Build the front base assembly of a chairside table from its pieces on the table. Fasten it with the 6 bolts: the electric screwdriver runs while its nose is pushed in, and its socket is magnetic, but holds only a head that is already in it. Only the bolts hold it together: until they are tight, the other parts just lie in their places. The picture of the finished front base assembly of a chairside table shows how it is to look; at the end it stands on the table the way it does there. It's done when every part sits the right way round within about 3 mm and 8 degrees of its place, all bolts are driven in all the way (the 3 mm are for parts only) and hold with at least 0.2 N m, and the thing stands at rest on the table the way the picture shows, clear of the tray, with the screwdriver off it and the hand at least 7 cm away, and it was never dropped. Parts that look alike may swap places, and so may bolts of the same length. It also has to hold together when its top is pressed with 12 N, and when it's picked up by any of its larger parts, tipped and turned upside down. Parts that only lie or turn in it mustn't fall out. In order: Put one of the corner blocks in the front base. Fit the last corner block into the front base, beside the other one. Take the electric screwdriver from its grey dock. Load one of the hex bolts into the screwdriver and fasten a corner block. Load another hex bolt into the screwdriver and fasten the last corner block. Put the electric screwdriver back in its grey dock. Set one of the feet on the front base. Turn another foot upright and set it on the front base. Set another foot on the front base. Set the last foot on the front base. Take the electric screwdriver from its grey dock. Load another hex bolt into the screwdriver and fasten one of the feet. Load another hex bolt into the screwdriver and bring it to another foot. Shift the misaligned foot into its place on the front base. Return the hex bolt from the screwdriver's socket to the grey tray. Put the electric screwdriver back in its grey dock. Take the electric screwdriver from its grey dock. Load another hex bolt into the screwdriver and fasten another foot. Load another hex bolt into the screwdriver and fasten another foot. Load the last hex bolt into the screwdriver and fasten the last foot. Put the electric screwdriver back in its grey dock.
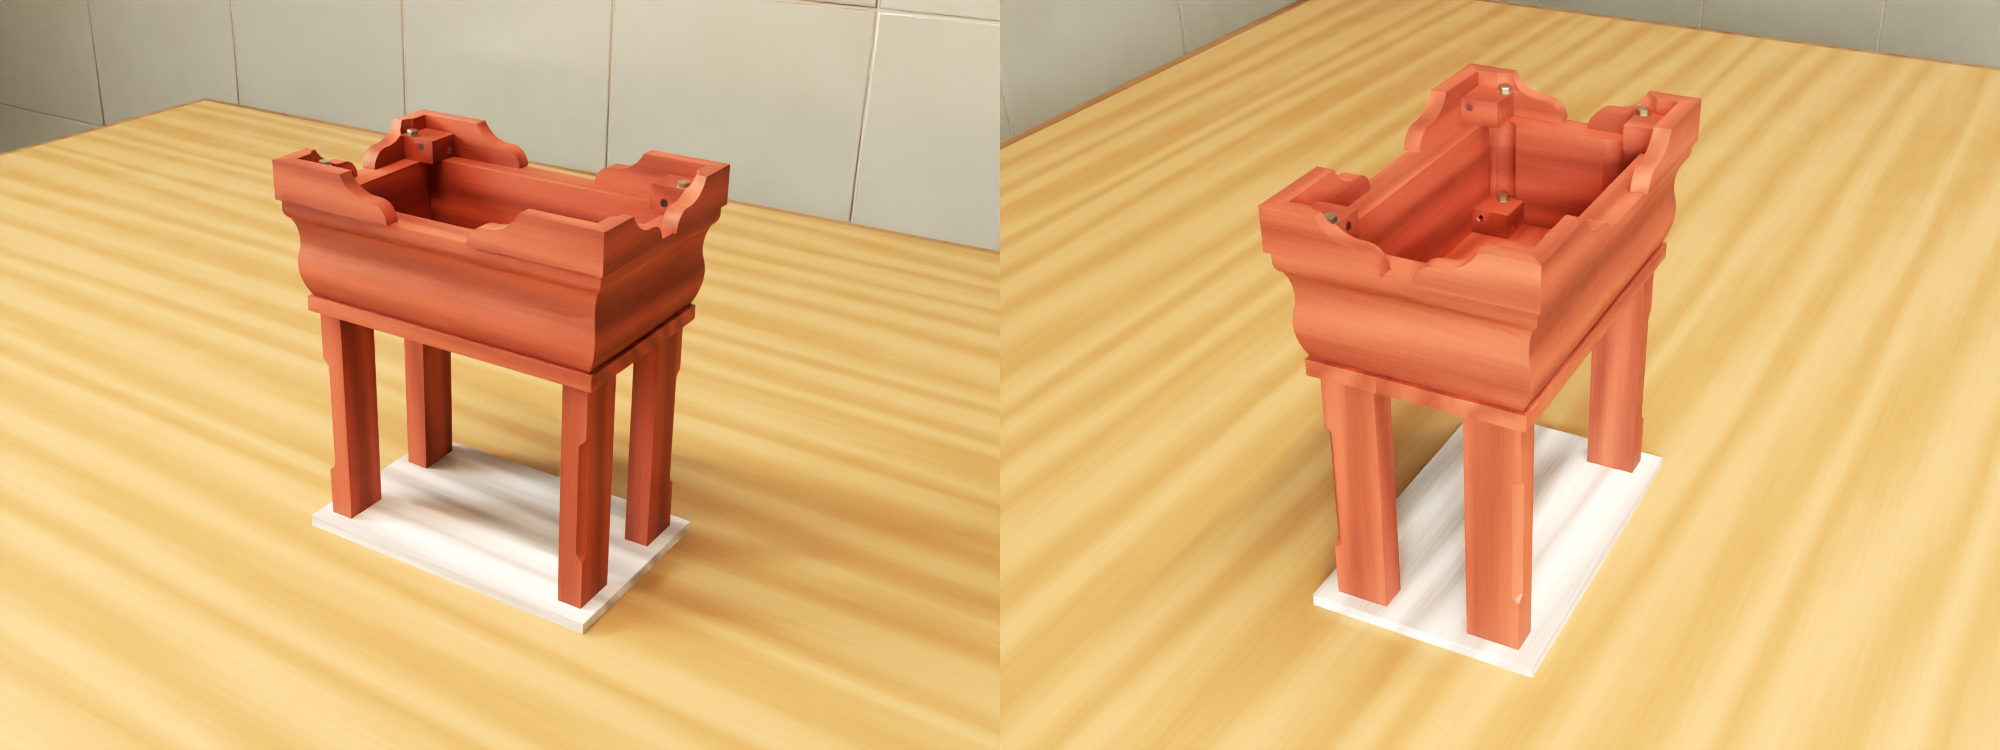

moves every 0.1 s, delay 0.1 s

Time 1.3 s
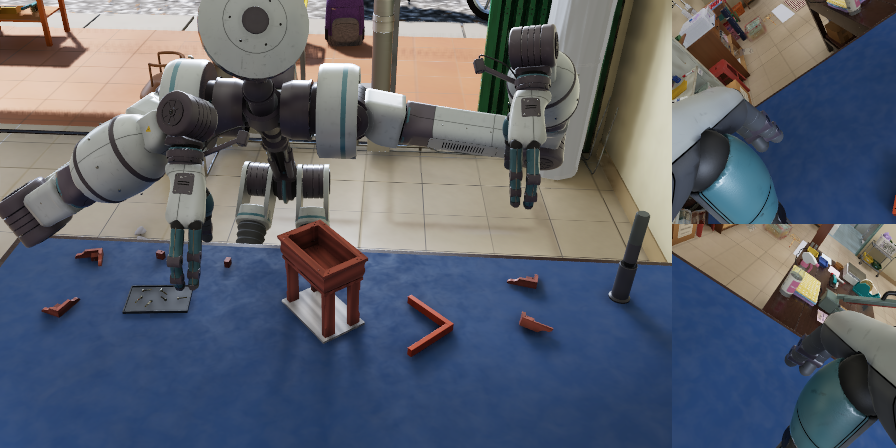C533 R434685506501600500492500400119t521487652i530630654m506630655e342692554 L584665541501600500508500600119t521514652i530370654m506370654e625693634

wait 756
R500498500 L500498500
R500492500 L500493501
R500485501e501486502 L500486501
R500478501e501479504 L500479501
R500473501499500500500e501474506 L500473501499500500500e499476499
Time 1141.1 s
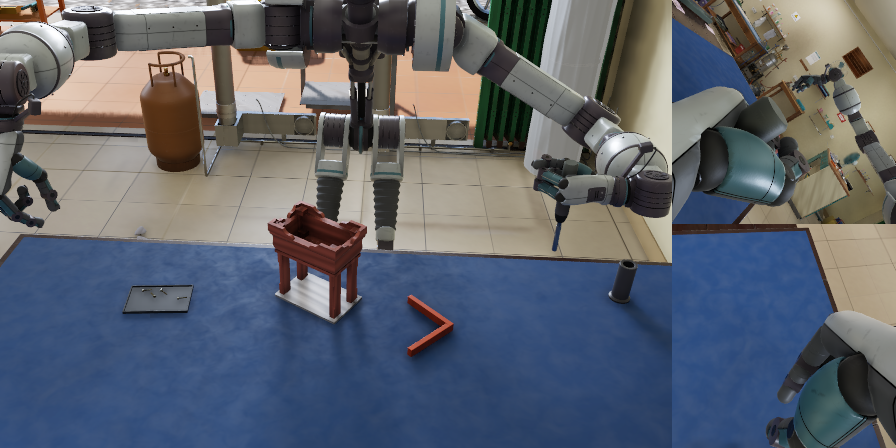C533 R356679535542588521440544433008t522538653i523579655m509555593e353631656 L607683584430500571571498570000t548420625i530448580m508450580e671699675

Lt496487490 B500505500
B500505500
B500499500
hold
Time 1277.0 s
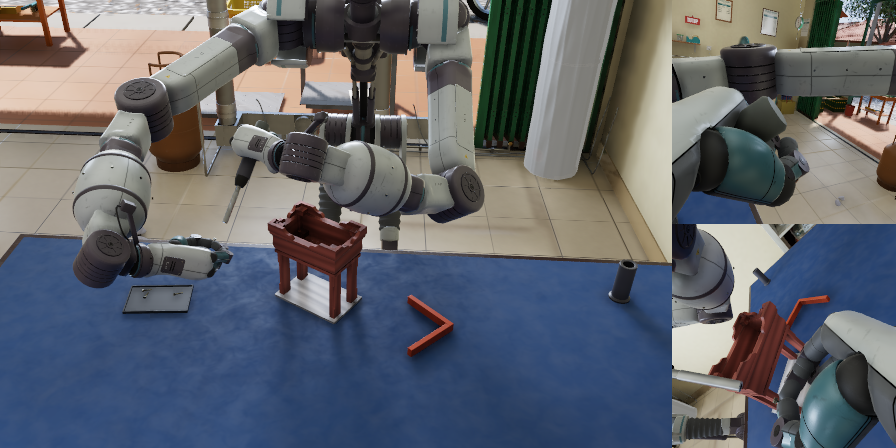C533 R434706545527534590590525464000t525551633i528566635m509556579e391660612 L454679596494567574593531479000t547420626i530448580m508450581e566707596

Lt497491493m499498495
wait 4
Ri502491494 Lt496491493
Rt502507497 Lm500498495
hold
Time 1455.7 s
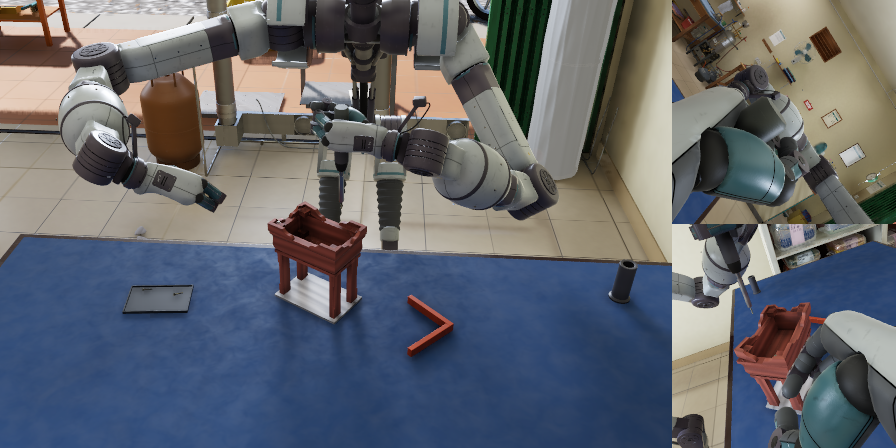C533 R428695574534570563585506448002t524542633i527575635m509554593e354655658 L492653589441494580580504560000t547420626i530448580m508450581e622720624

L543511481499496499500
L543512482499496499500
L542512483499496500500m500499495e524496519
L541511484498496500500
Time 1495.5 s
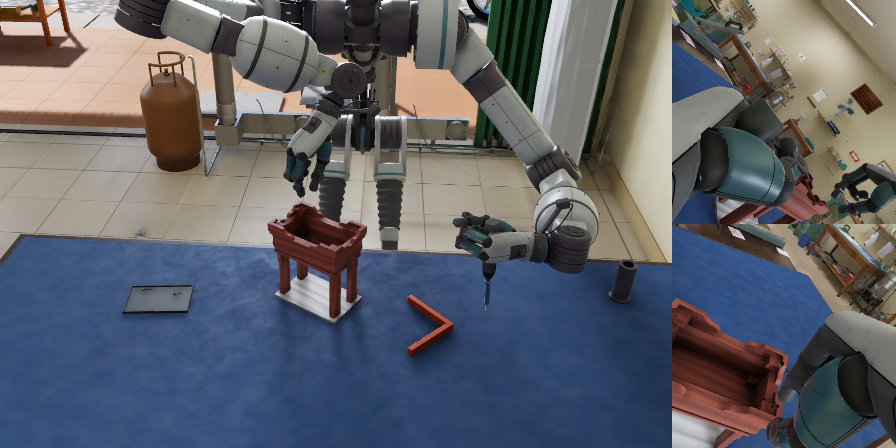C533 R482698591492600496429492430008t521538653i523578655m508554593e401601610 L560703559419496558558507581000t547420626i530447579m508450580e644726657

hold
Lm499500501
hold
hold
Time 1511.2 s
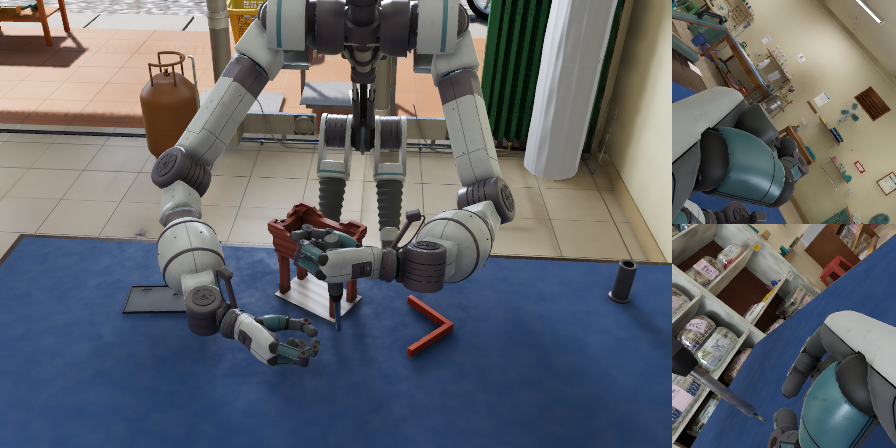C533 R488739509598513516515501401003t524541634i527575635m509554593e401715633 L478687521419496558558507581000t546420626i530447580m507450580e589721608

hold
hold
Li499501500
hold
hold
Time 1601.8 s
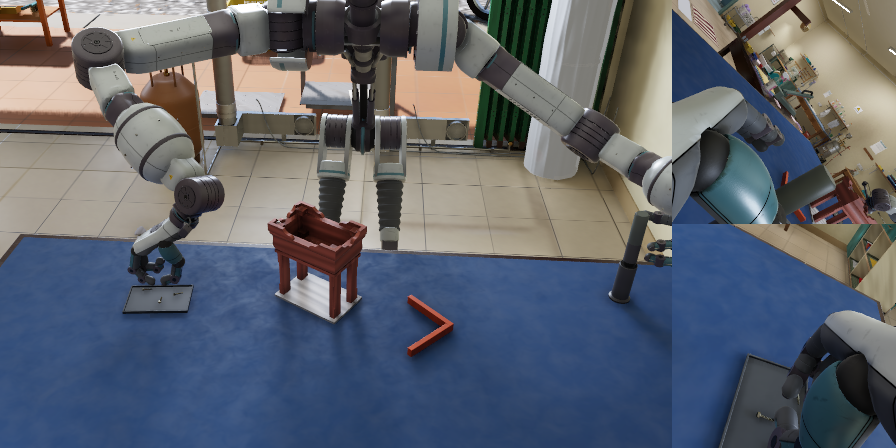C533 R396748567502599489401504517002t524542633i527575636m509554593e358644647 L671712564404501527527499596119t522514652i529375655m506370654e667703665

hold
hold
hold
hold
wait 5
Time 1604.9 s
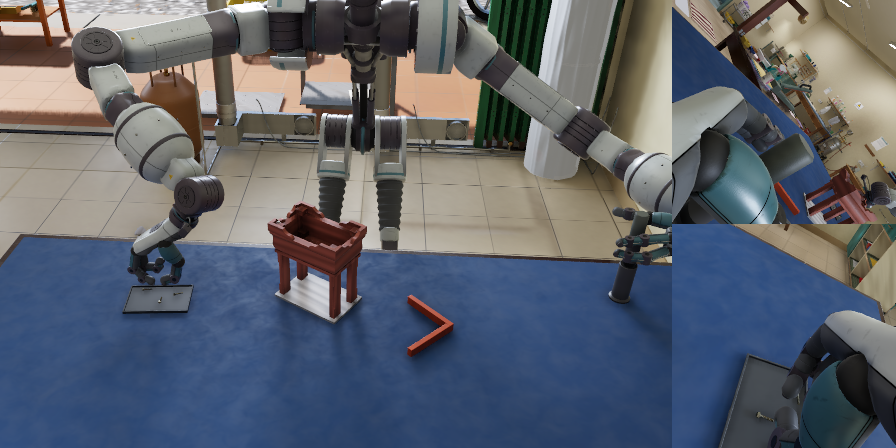C533 R396748567503599489402504517002t524542633i527575636m509554593e358644647 L654713570404503527527498596119t522514652i529375655m506370654e666710683

L479501505500500500500
L484501504
L491501503
L496500501
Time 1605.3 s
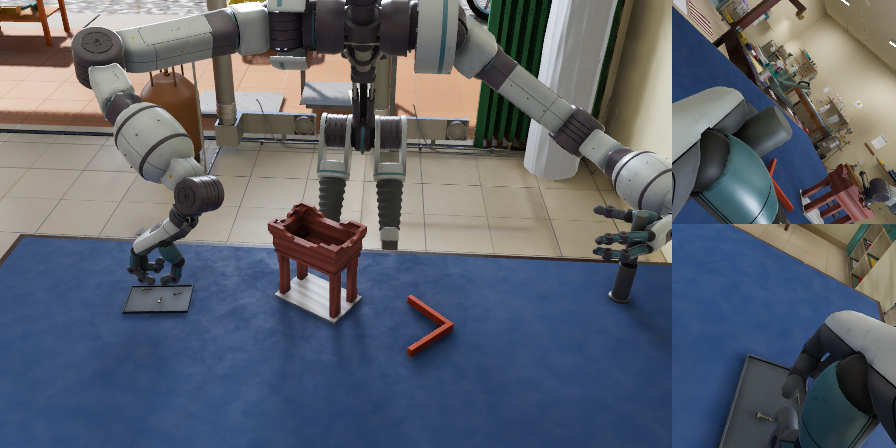C533 R396748567502599489402504517002t524542633i527575636m509554593e358643647 L645714572404503527527498596119t522514652i529375655m506370654e666711688

hold
hold
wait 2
Lt500499500i501498499
Lt506484504i501528502m500514501
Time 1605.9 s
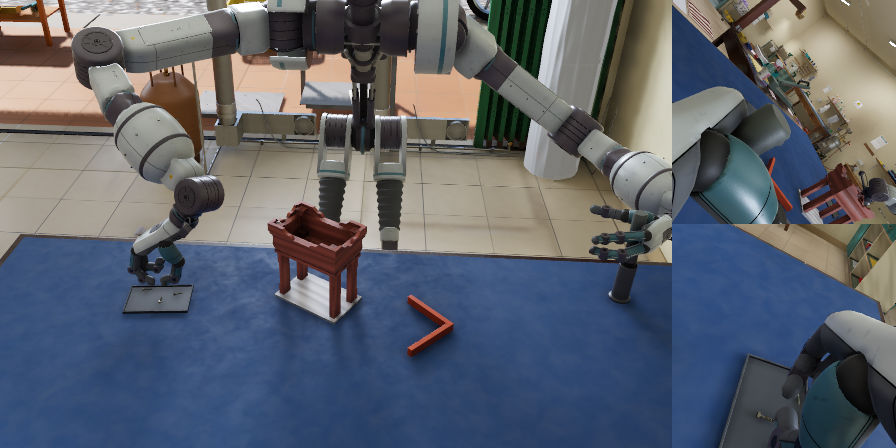C533 R396748567502599489402504517002t524542633i527575636m509554593e358643647 L645714572404502527527498596119t522514652i529375655m506370654e666711688

Lt515458504i501565481m501554486
Lt521429489i500573444m501574456
Lt518426474i499540428m501560432
Lt509455478i499508449m501527448
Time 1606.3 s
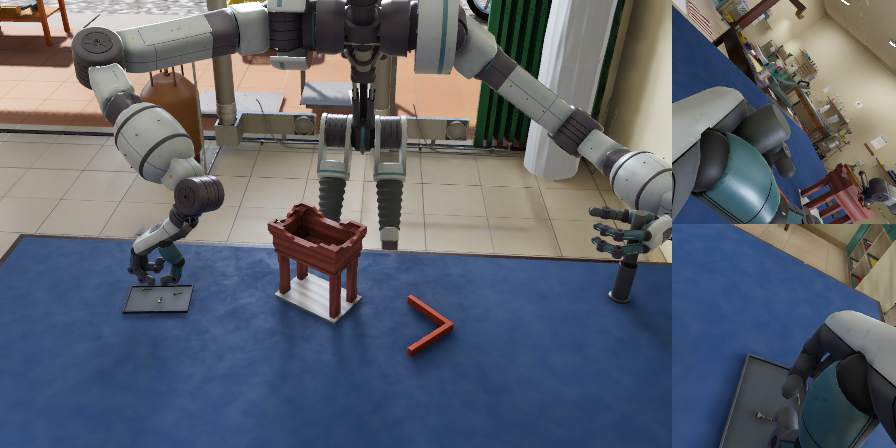C533 R396748567502599489402504517002t524542633i527575636m509554593e358643647 L645714572404502527527498596000t540458651i530451618m507437625e666711688

Lt503478485i500496476m501505470
Lt501490492i500497493m500500489
Lt501491493i500498495m500500497
Lt500493495i500498495m500500496
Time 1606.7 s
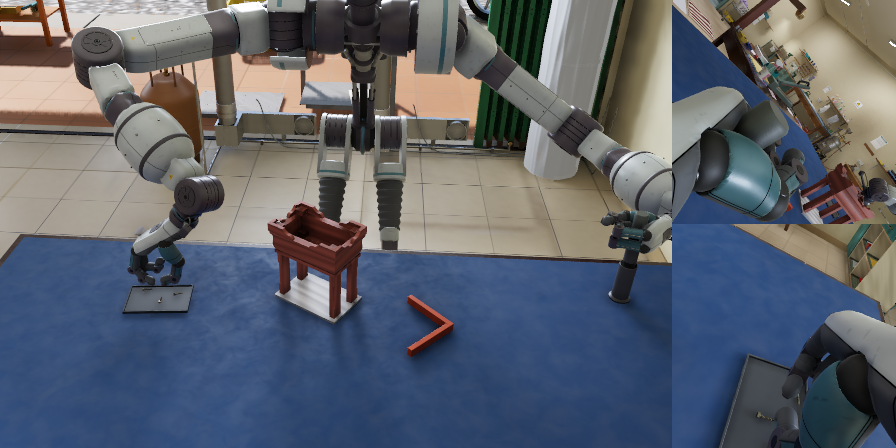C533 R396748567502599489402504517002t524542633i527575636m509554593e358643647 L645714572404502527527498596000t547427632i530448584m508451584e666712688

Lt501495497i500498494
L499500500t499496496m500500496
L496500501t499495495i500499494m500499496
L496496501t499494495m500499496
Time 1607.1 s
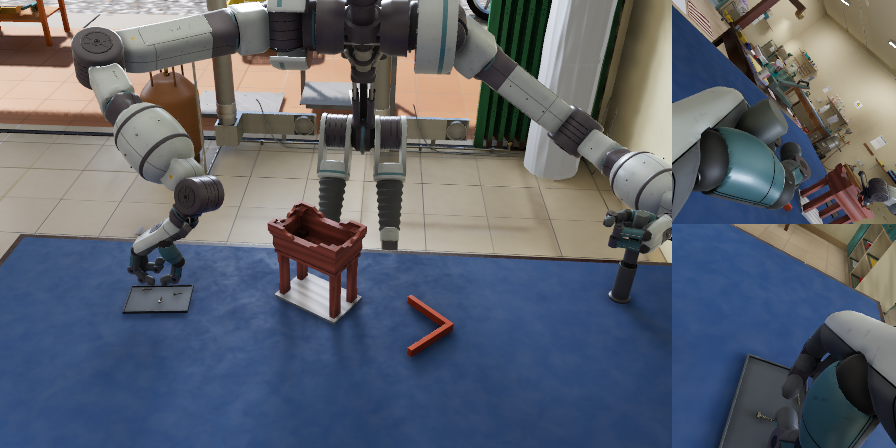C533 R396748567502599489402504517002t524542633i527575636m509554593e358643647 L644714572404502527527498596000t547424629i530448583m508451582e665712688

L497489501t499494496i501499493m500498496
L499479501t499494496m500498496
L499470500t499493495i501499493
L500465499i500498492m500497495
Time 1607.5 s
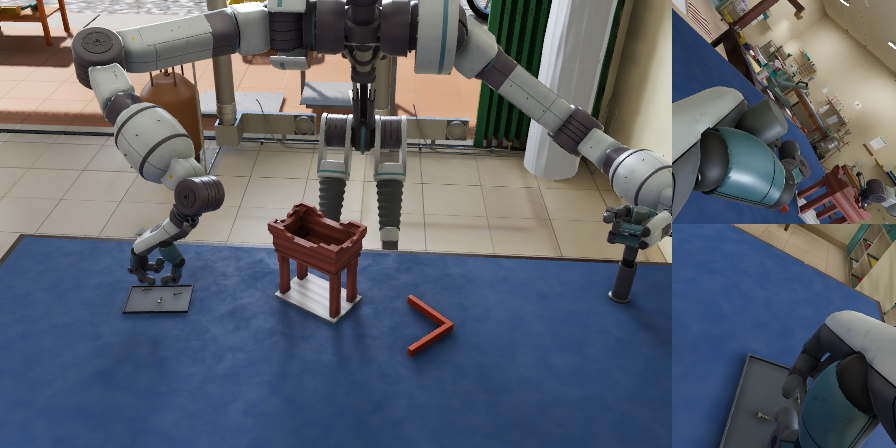C533 R396748566502599489401504517002t524542633i527575636m509554593e358643647 L644708572404502527527498596000t547423628i530449583m508451582e667710689

L500464499t498492495
L500465500t498492495i500498492e510485503
L500465501t498492494i500498491m500497495
L500466501t498491494m500496495
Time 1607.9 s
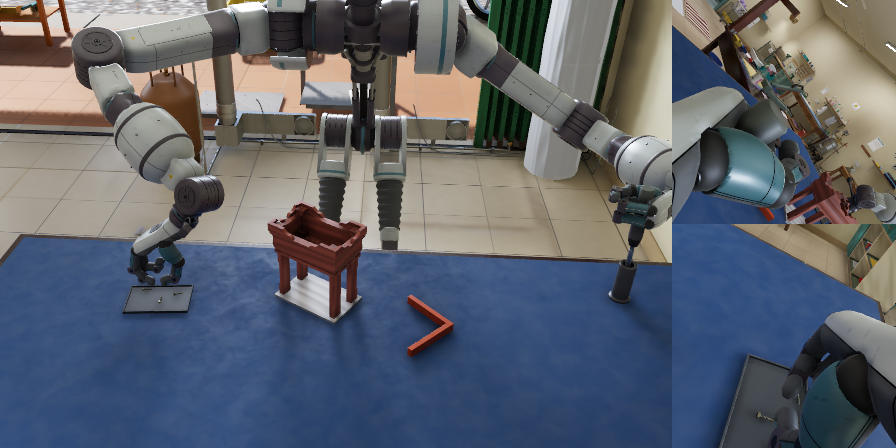C533 R396748566502599489402504517002t524542633i527575636m509554593e358643647 L644694572404502527527498596000t547422627i530449582m508451581e670705690

L500468501i500497491
L500476500t498491494
L500487500t498490493i501497490m500496494
L500497500
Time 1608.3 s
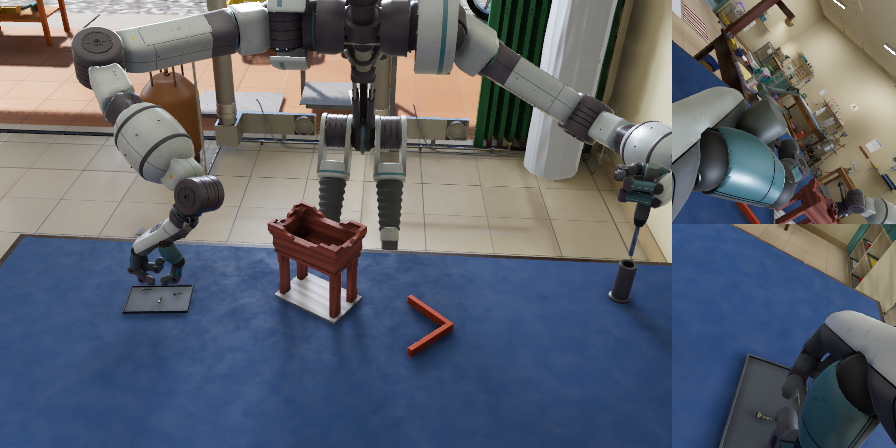C533 R396748567502599489402504517002t524542633i527575636m509554593e358643647 L643683572404502527527498596000t547422627i530448582m508451581e672702690

hold
Lt498490493i501497489
Lt497489492
Li500496489m499495494
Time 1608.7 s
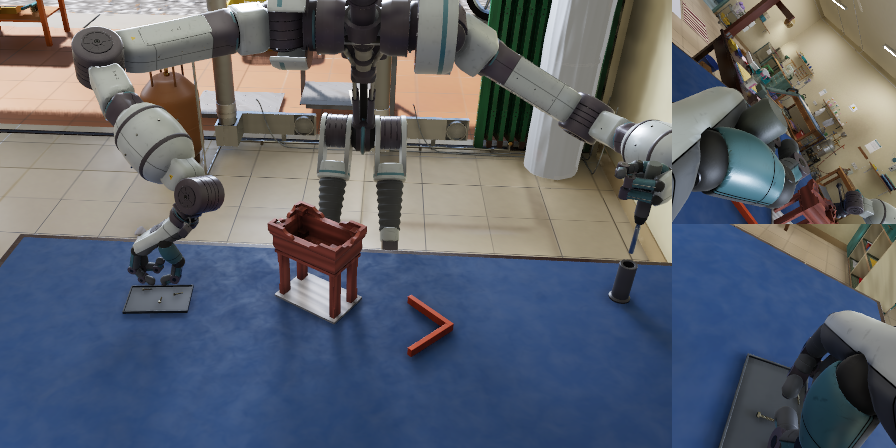C533 R396748567502599489402504517002t524542633i527575636m509554593e358643647 L644683572404502527527498596000t547422627i530448582m508451581e672702690

L500499500500500499500
Lt497489492i500496488
Lt497488492i501496488
Lt498488491
Lm500495493
Li501495487
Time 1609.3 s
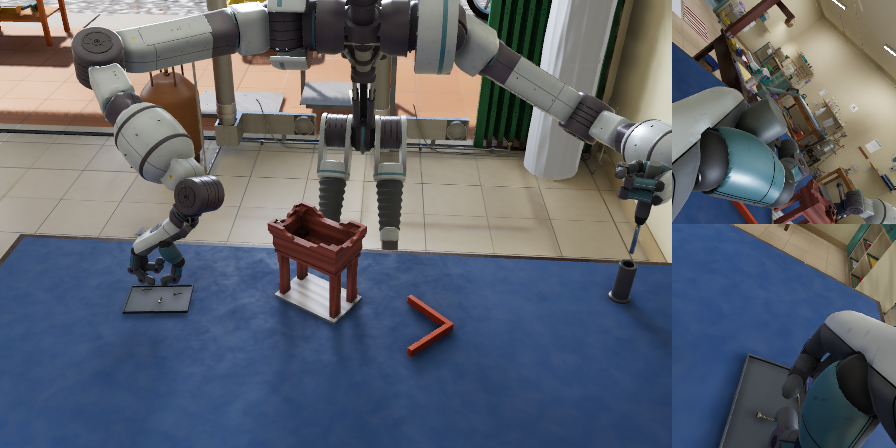C533 R396748566502599489402504517002t524542633i527575636m509554593e358643647 L644683572404502527527498596000t547421627i530448582m507450581e672702690

Lt497488491
Lt497487491m500495493
Lt497487490i501496487
hold
hold
Lt497487490i501496486m500495493
hold
Lt497486490
Lt497486489i500496486
Lm500494493
hold
Lt496486489
Li501496485
hold
Lt497485488
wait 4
Lm500494492
Lt496484488i500496485
Li500496484
hold
Lt496484487
hold
hold
Li501497484m500493493
Lt497483487
hold
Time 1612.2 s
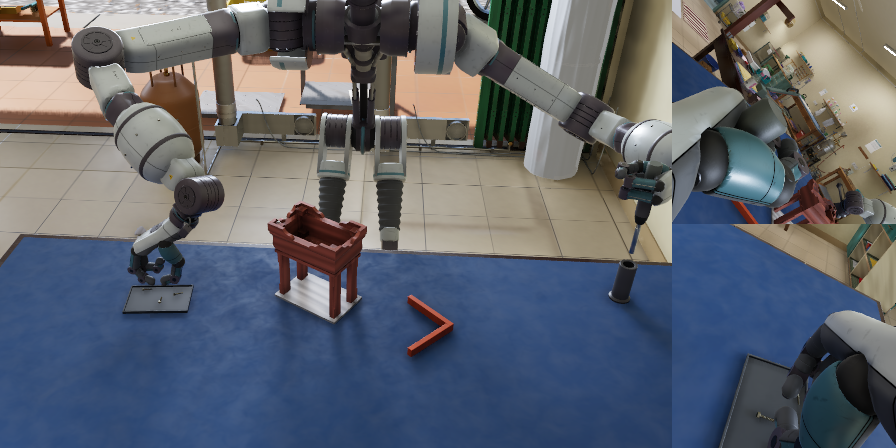C533 R396748567502599489402504517002t524542633i527575636m509554593e358643647 L644683572404502527527498596000t547421627i530448581m508450581e672702690

Lt496483486
Lt496483486
hold
hold
Lm500493492
Lt496482486
Li501497483
Lt496482485
hold
hold
hold
hold
hold
Li500497484
hold
Lt496481484
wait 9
Lt497481484
hold
hold
hold
hold
hold
hold
Li501497484
hold
hold
Lm499493492
hold
hold
hold
hold
Lm500492493
hold
hold
hold
hold
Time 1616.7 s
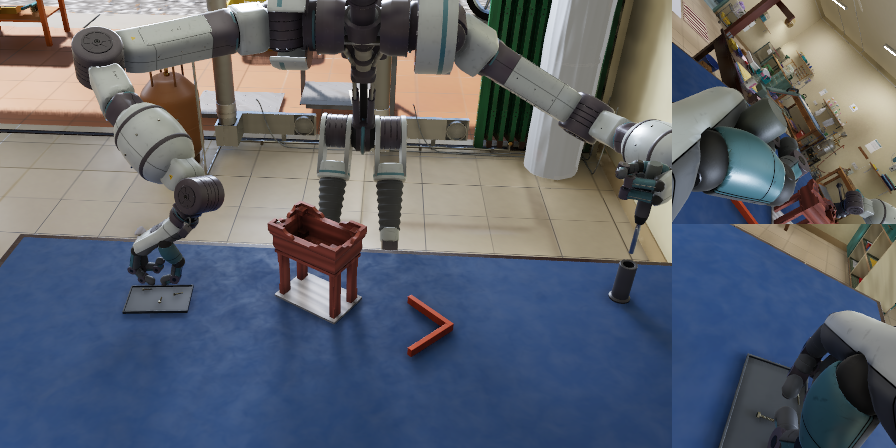C533 R396748567502599489402504517002t524542633i527575636m509554593e358643647 L644683572404502527527498596000t547420626i530448581m508450581e672702690

hold
hold
Lm500493492
hold
Li500496484
hold
hold
hold
hold
hold
hold
Lt497482485
hold
hold
Lt496483485
hold
Lt496483486
hold
hold
hold
Li501497484
Lt496484486
hold
hold
Lt496484487
hold
hold
hold
hold
Lt496484487
hold
hold
Lm501493493
Lt496485488
hold
hold
Lm500493492
hold
hold
Lm499493493
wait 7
Lt496486488
hold
hold
Li500496484
hold
Lm500493493
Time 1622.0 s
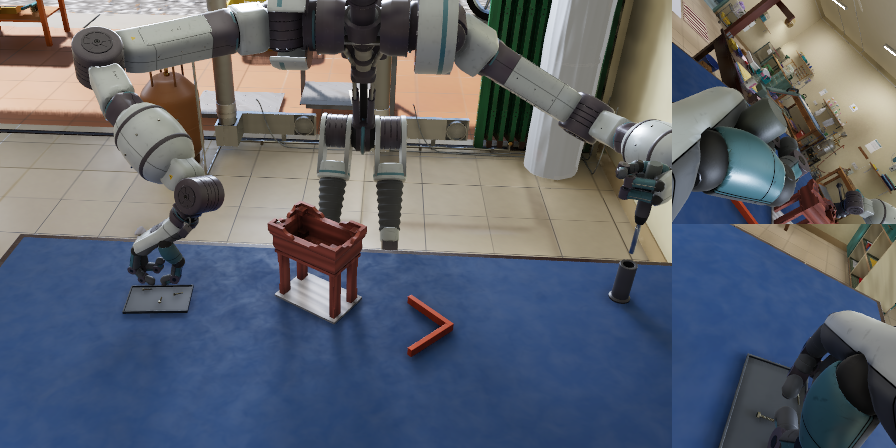C533 R396748566502599489402504517002t524542633i527575636m509554593e358643647 L644683572404502527527498596000t547420626i530448581m508450581e672702690

hold
Lt496486489
hold
hold
Li501496484
hold
hold
Lm501493493
hold
hold
Lt496486490
hold
Lm500493493
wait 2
Lt496485489m499493492
hold
Lt496485488
hold
R501501501500499500500 L500497500
R502503502501495500500 L499488500
R502506503501492501500 L497478501e506490501
R501509502500494501500 L489473503499501498500
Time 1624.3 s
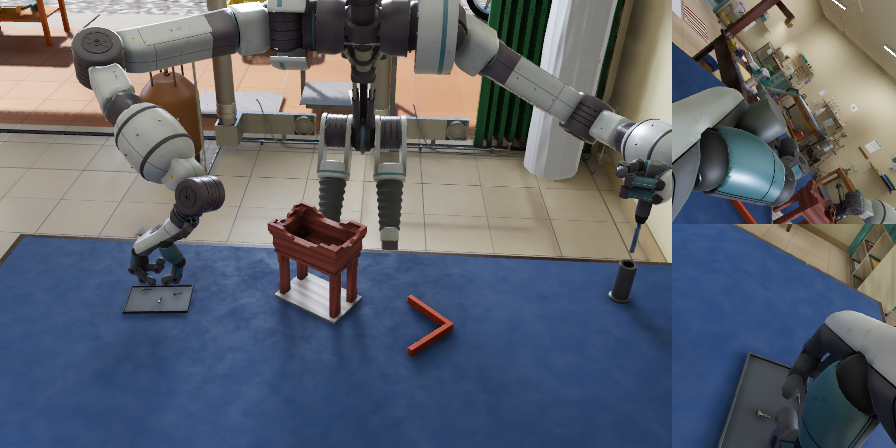C533 R396749567503599490401504512002t524542633i527575636m509554593e358644648 L643680572404502527527498596000t547420626i530449581m507450580e673700690

R500511502 L479474504498503498500t497485487m500492493
L470481504497504497500
R499503500 L464490503497504497500i501496485
L461496504497504496500e500500500
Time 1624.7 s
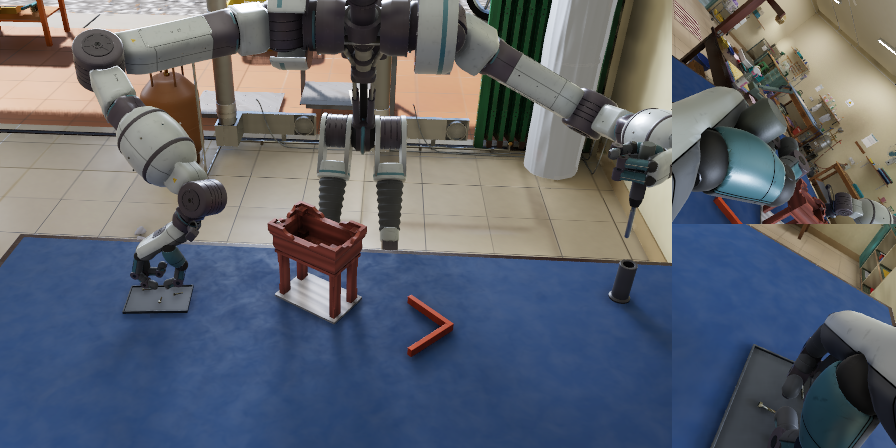C533 R397752567502599490400503509002t524542633i527575636m509554593e358645647 L634671574405505531531500595000t548420625i530448581m507450581e673699690

L461498504497505496500
L462499503496506496500
L462501502496506496500e500500492
L462501502495506496500t496486489
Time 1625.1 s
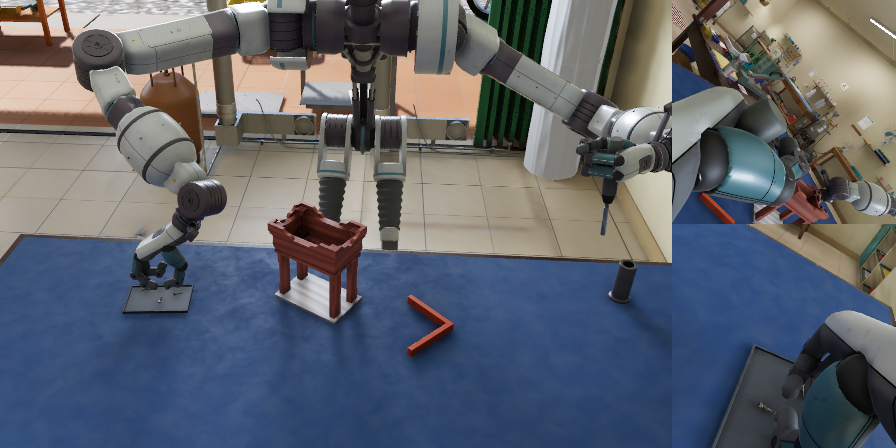C533 R396752568502599490400503509002t524542633i527575636m509554593e358645648 L619671576408511538538503592000t548420625i530448581m507450581e673700687

L461500503495506496500
R500500500 L461501503495506496500e500498489
L461502503495507496500
L461501503495507496500
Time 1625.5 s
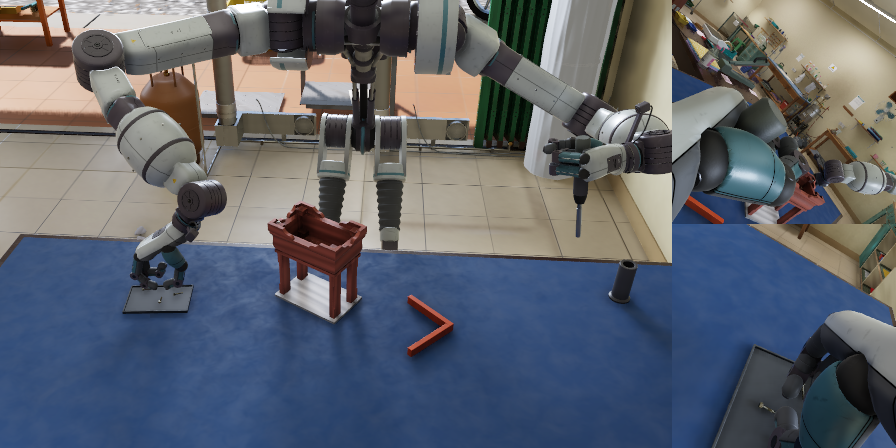C533 R396752567502599490400503509002t524542633i527575636m509554593e358645647 L603672577413518545547506588000t548420625i530448581m507450581e673700683

L461501503494508496500
L461500504494508496500m500493492
L461500504494508496500e498498479
L461500504494508496500
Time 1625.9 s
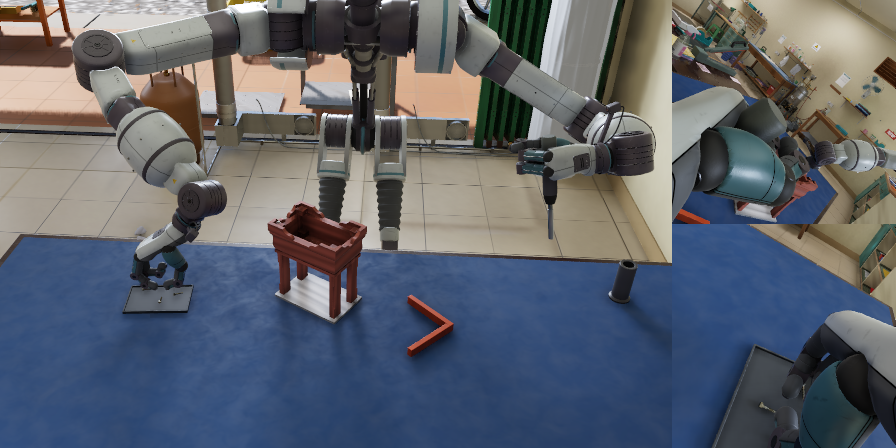C533 R396752567502599490400503509002t524542633i527575636m509554593e358645647 L587673579420525554558510581000t548420625i530449581m508450580e671700674

L461500504494508496500
L460501503493508496500
L460500503493509496500
L460500502493509497500
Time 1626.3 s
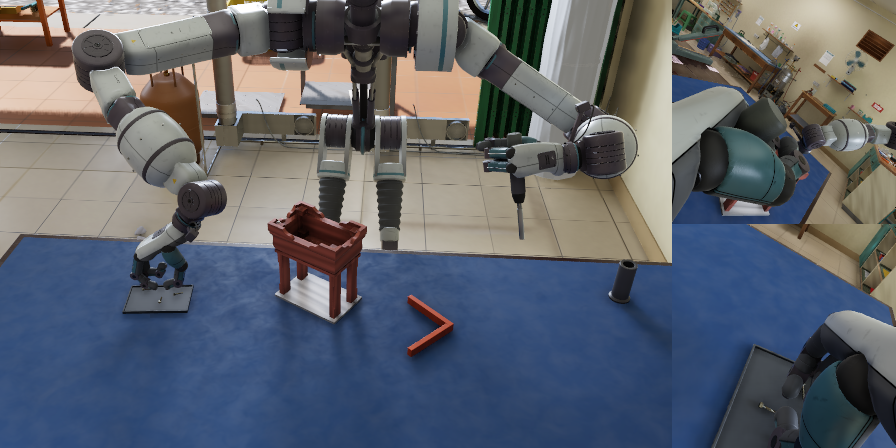C533 R397752567502599490400503509002t524542633i527575636m509554593e358645647 L571674581428533561568514572000t548420625i530449581m508450580e667702663

L461499503493509497500
L461500504493509498500
L461500504493510498500
L461501504494510498500
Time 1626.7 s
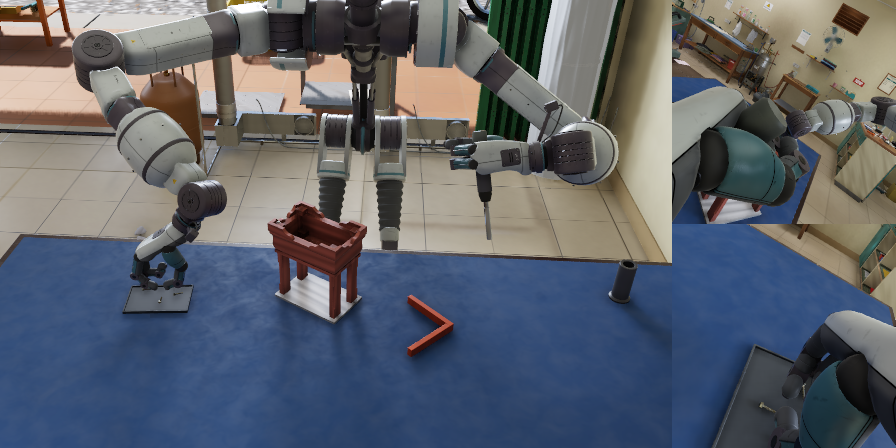C533 R396752567502599490400503509002t524542633i527575636m509554593e358645647 L556674583438541567577518561000t548420625i530449581m508450580e659707650

L461499503494510498500t496486490
L460500503493509498500e475505466
L460500503493510498500
L460501504493510499500t496486489
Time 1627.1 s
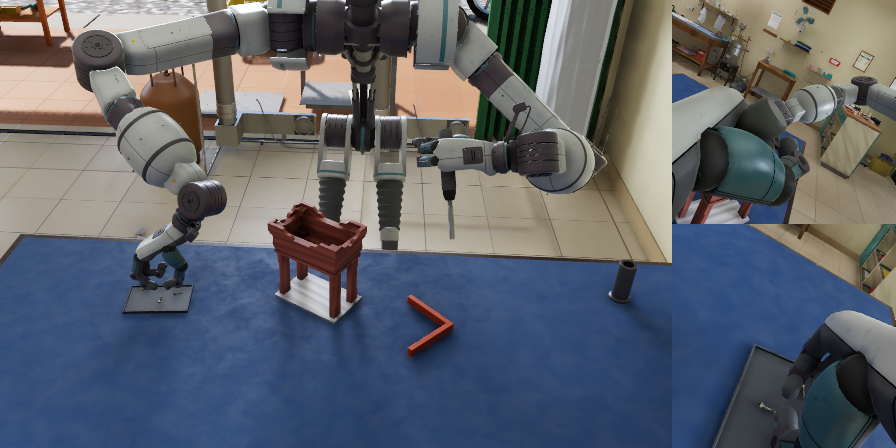C533 R396752567502599490400503509002t524542633i527575636m509554593e358645647 L540675585449548572586520547000t548420626i530448581m508450580e648710636

L461500505494510499500i500496485
L461501505494509499500
L461500504494509500500m500493493
L460501504494510500500
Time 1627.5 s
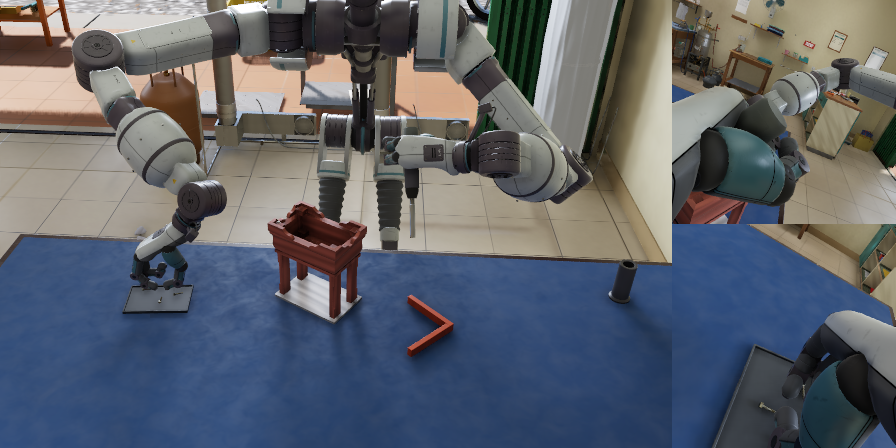C533 R396752567502599490400503509002t524542633i527575636m509554593e358645647 L524676587461553575592522533000t548420626i530448581m508450580e634713624

L460500504494510500500
L461501505494509500500
L461500505494509501500
L461499505494509501500
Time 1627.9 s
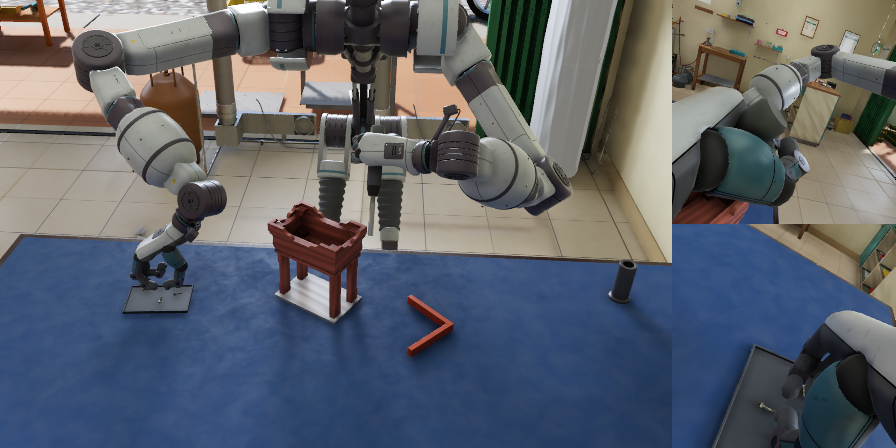C533 R396753567502599490400503509002t524542633i527575636m509554593e358645647 L509677589471558576595525518000t548420626i530448581m508450581e618714613

L461499504495509501500i501496486e465495477
L461500505495508501500t496486488
L461500505495508501500
L460501505496508501500
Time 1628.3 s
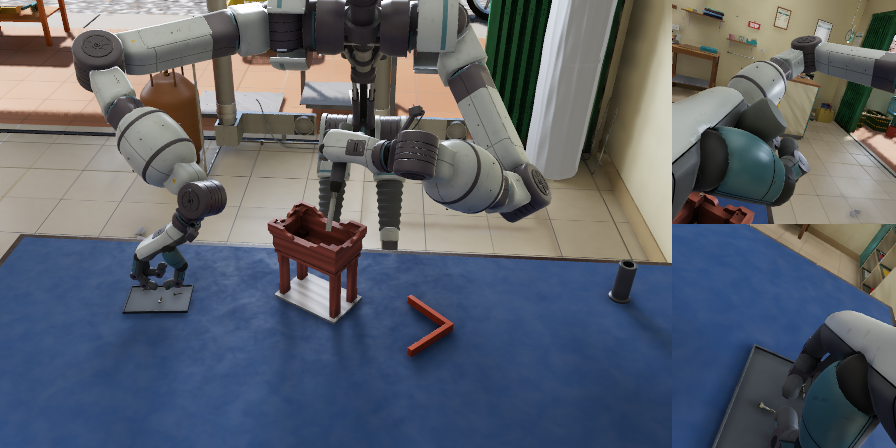C533 R396752567502599490400503509002t524542633i527575636m509554593e358645647 L493677591480562576596527504000t548420626i530448581m508450581e603712605

L460501504496508501500
L460502504496507501500
L461502504496506501500
L461502505496506502500
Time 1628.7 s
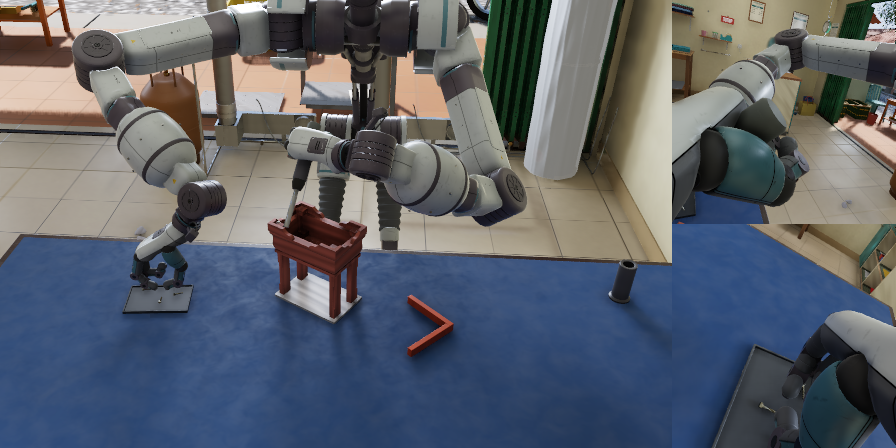C533 R396752567502599490400503509002t524542633i527575636m509554593e358645647 L477678593488564576596528492000t547420625i530448581m508450581e587711599

L462501505496506502500t497486489
L463501505497506501500
L465501504497505501500
L471500503497503501500
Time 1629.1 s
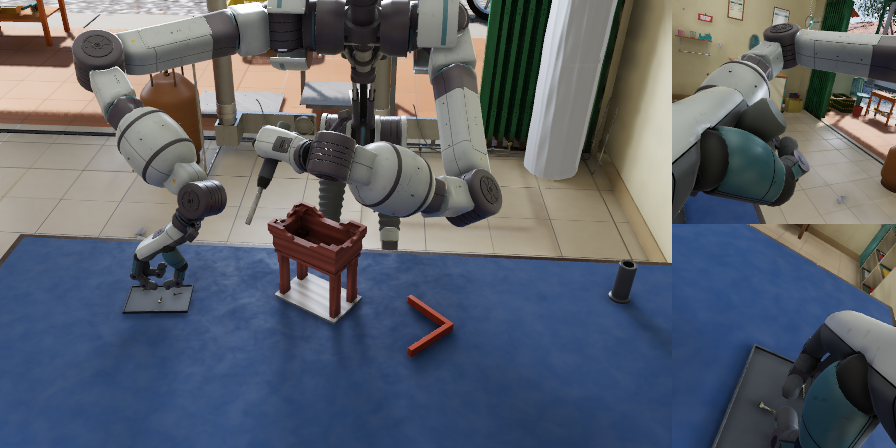C533 R396752567502599490400503509002t524542633i527575636m509554593e358645647 L462679595494566575594529482000t548420625i530448581m508450581e571709596

L479500502498502501500
L489500501
Lt496487490
hold
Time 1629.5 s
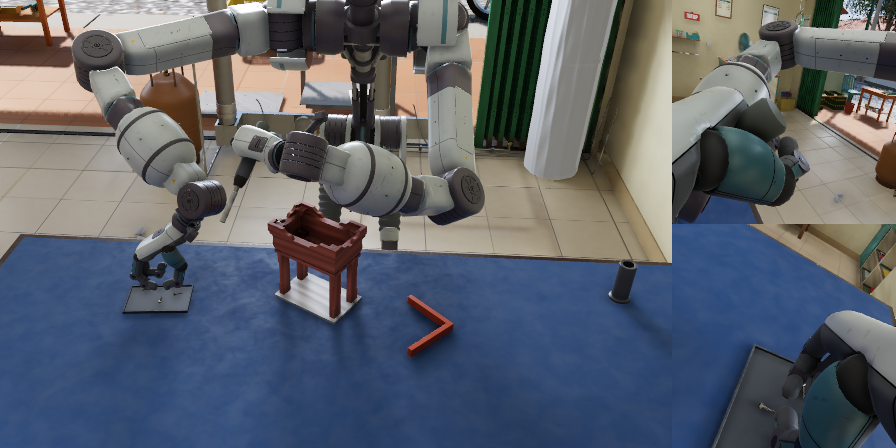C533 R396752567502599490400503509002t524542633i527575636m509554593e358645647 L454680596495567574593530479000t548420625i530448581m508450581e566708595

hold
hold
hold
hold
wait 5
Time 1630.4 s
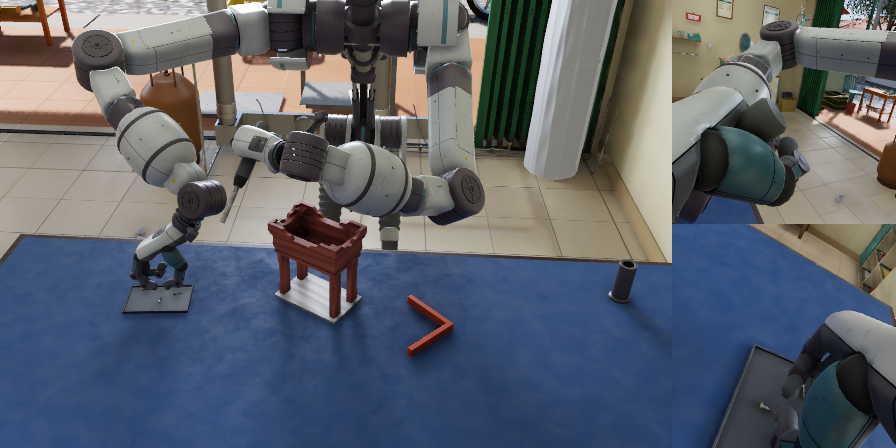C533 R396752567502599490400503509002t524542633i527575636m509554593e358645648 L454680596495567574593530479000t548420625i530448581m508450581e566708595

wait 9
Lm500493492
hold
hold
hold
hold
hold
Lt496487491
hold
hold
Lt496487490
hold
hold
Lm500493493
hold
hold
Lt496487489
Li501496487
hold
hold
hold
hold
hold
hold
hold
Lt496487490
hold
Li501495487
hold
hold
hold
hold
hold
hold
hold
R500504498
R499510495500501500500 Lt497488491
R499513495
R500512497501501501500
